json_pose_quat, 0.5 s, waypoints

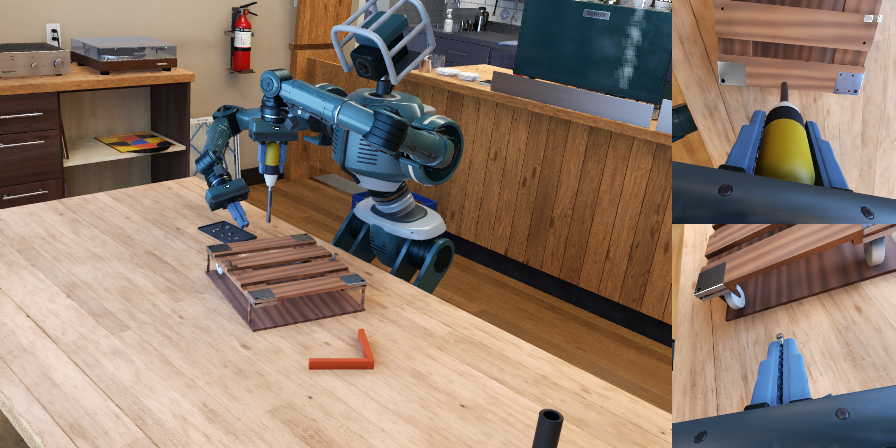R 393 -121 75, 1 81 -59, 97 -15 -20, 2. L 419 18 271, 1 0 -100, 93 -38 1, 35. Base. Camera 1506 1363 803, -65 -66 -36, -73 68 8
{"right": {"position": [0.393, -0.121, 0.075], "rotation": [0.359, -0.706, -0.543, -0.280], "gripper": 0.002}, "left": {"position": [0.419, 0.018, 0.271], "rotation": [0.004, 0.831, 0.557, 0.001], "gripper": 0.035}, "base": [0.000, 0.000, 0.000]}

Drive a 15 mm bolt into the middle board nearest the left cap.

{"right": {"position": [0.418, -0.090, 0.088], "rotation": [0.458, -0.545, -0.534, -0.456], "gripper": 0.000}, "left": {"position": [0.422, -0.057, 0.275], "rotation": [0.002, 0.831, 0.557, -0.004], "gripper": 0.000}}
